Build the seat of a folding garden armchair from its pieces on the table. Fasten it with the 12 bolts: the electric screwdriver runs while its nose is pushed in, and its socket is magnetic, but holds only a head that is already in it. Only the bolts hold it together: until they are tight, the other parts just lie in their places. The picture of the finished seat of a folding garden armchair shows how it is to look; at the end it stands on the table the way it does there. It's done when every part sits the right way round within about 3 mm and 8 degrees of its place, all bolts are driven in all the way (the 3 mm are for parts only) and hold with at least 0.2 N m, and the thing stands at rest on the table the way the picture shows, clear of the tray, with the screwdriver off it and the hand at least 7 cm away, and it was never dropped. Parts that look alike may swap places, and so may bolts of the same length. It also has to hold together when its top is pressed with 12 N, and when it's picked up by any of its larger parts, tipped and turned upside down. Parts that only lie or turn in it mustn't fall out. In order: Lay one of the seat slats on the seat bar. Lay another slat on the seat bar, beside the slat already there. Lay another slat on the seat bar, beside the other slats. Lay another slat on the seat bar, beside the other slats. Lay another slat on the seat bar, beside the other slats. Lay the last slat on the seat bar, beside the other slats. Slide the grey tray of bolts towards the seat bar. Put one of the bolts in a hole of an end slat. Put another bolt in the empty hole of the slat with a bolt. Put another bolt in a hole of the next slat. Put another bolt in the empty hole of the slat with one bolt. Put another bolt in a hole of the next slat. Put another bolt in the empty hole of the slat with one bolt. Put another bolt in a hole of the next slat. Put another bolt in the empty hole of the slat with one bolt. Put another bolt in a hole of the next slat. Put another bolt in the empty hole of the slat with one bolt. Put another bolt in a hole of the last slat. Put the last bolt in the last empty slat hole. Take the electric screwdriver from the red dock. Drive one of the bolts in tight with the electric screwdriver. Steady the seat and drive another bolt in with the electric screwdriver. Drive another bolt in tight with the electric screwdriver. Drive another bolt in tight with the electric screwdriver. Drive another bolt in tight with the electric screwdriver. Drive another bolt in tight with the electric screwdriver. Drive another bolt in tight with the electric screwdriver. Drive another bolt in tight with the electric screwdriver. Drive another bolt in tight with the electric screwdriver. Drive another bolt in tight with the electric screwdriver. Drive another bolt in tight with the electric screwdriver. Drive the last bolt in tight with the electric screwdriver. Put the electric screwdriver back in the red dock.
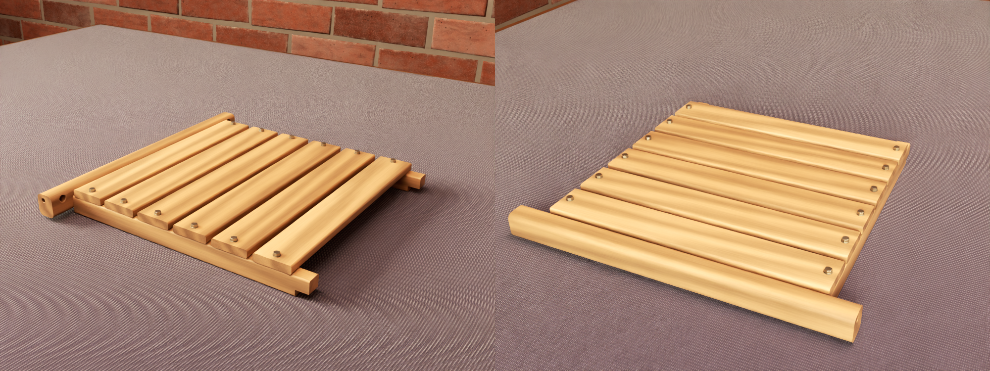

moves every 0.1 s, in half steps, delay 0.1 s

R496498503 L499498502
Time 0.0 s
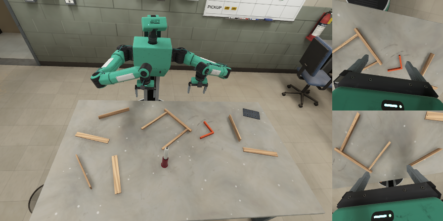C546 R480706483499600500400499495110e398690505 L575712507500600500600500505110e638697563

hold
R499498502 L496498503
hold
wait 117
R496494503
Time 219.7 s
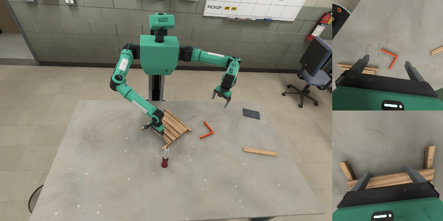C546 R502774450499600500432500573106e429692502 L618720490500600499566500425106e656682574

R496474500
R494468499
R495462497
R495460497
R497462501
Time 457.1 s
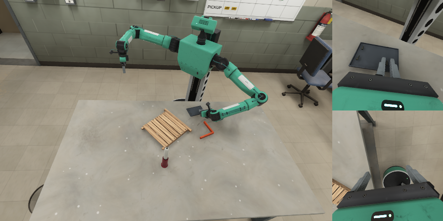C546 R426719584500600501484499599106e441675675 L599773520472556578594500534013e700714502

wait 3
L502500501
L502504501
L501506503
L501506503
L502508501
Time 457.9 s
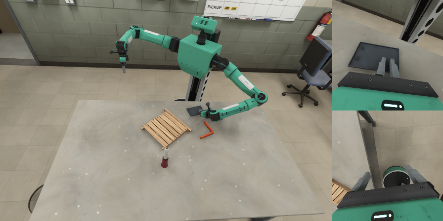C546 R426719584500600501484499599106e441675675 L599775521472556578594500534013e700714502

L502508501
L502508501
L502508501
L502506501
L502498501
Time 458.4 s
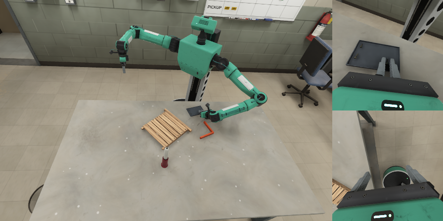C546 R426719584500600501484500599106e441674675 L600776520472556578594500534013e700715502

hold
hold
hold
hold
L501500503500500500487
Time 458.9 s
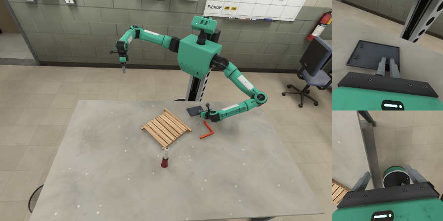C546 R426719584500600501484499599106e441675675 L600776520472556578594500534013e700715502

hold
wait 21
L500498500
L500492500
L500484500
L500474500
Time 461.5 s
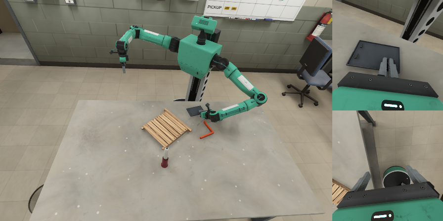C546 R426719584500600501484499599106e441675675 L599775520472556578594500534006e700715502

L497468496498502499500
L485464486492504498500
L470464471488506496500
L455468452480510495500
L441474439474512494500
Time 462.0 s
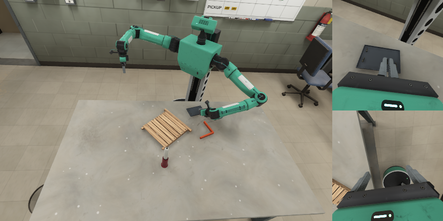C546 R426719584500600501484499599106e441675675 L595767515476562575595500530006e694716498

L432478432472514493500
L428478430471514492500
L424478432468514493500
L423480436467514494500e396500458
L419484443467516494500
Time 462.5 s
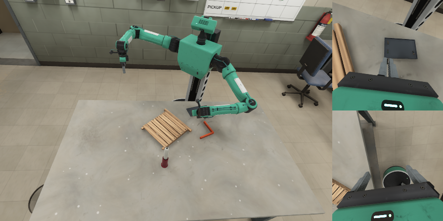C546 R426719584500600501484499599106e441674675 L574761495491583556599500516006e669721486

L414490449466516496500
L407498457463516497500
L403502462462516499500
L402504464462516499500
L402502464464516500500
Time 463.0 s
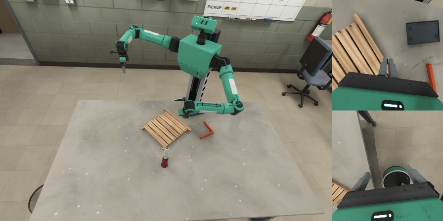C546 R426719584500600501484499599106e441674675 L551760484500595530600499503006e639719480

L404502464463518502500
L402504468462518503500e402476502
L399504478464516504500
L397500490466516505500
L395502503466516505500
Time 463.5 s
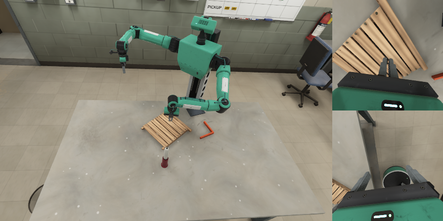C546 R426719584500600501484500599106e441675675 L520760475501600495599498486006e613713482

L396504510465516507500
L395504512467516508500
L400502512469516509500e416486533
L416506511474514507500
L435512509480510508500
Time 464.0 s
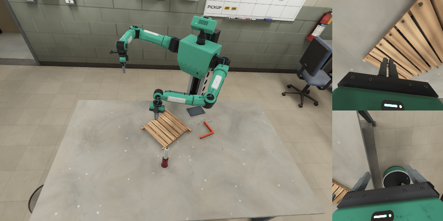C546 R426720584500600500484500599106e441675675 L495761477494595469597498475006e590710490

L459520506487506507500
L481524502494504504500
L496520500
L500512500
hold
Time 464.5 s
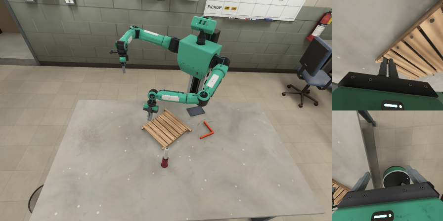C546 R426719584500600500484500599106e441675675 L487766478490592462596498471006e586712493

hold
hold
hold
hold
hold
hold
hold
L502498501
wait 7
L505502503
L506504505
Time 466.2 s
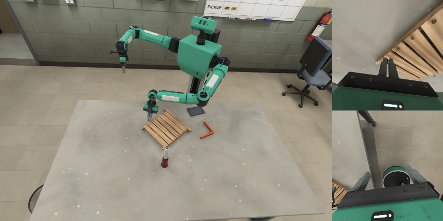C546 R426719584500600500484500599106e441675675 L487766478490592462596498471006e586712493

L506506505
L505508503
L504508502
L502506501
L501504498
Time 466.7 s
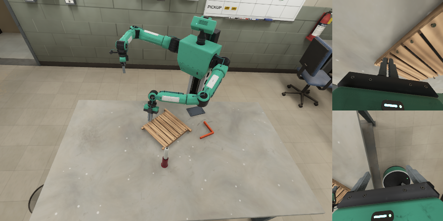C546 R426719584500600500484500599106e441675675 L487769479490592462596498471006e586714493

hold
L503500499
hold
L503500499
hold
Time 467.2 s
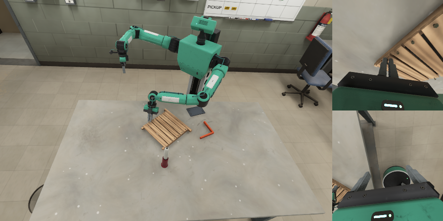C546 R426719584500600500484500599106e441675675 L487770479490592462596498471006e586714493

L501500498
hold
L503502499
L503502499
L504502500
L504502502
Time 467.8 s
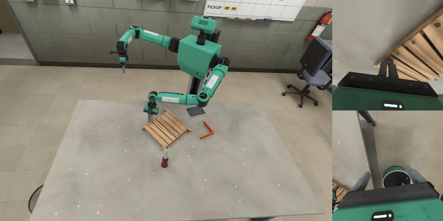C546 R426719584500600500484500599106e441675675 L487771478490592462596498471006e586715493

hold
hold
L503498504
L503498504498500499514
L504498502498500499512
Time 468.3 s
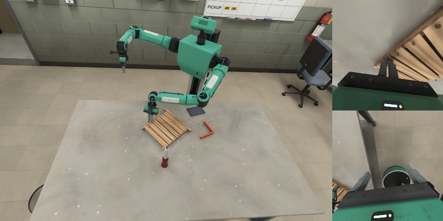C546 R426719584500600500484500599106e441675675 L487771479490592461596498471016e586715494

hold
hold
hold
L502494501
L502490501
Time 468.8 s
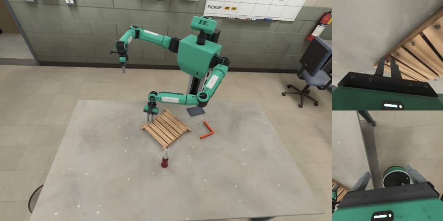C546 R426719584500600500484500599106e441675675 L487771479490592461596498471018e586715494

L504488502
L504486502
hold
L503494499
hold
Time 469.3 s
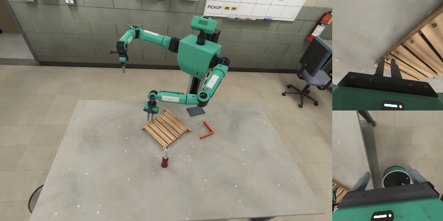C546 R426719584500600500484500599106e441675675 L488769479490592461596498471018e586714493

hold
Le489664584
hold
hold
L513508493500498500500
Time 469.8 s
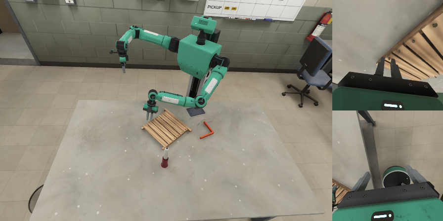C546 R426720584500600500484500599106e441675675 L488769479490592462596498471018e585735503

hold
hold
L501498503
hold
L502494501
